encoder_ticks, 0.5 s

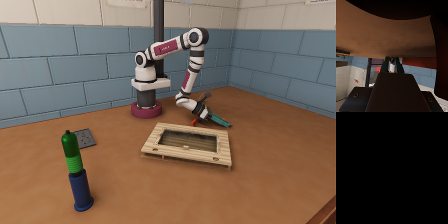R joints -24 63 135 126 94 -37, 334 264 13, 53 71 -46, -80 60 0, 16. Camera 873 -397 426, -78 48 -40, 52 86 2
1778,2764,3581,3478,3115,1626,16

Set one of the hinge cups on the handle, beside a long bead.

1778,2764,3581,3478,3115,1626,10
